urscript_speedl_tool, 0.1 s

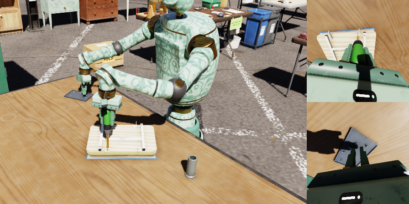R -372 815 1635, -9 100 -4, 45 0 -89, 14. L -153 670 1078, 0 100 0, -97 0 22, 33. Base. Camera 849, 3 47 88, 100 -6 0

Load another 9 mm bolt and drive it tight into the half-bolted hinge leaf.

speedl(in_tool([0.000, 0.000, 0.000, 0.00, 0.00, 0.00]), a=5) # right
rq_move(223) # right
speedl(in_tool([0.001, 0.000, 0.011, 0.00, 0.00, 0.00]), a=5) # left
rq_move(201) # left
set_base([0.000, 0.000, 0.00])
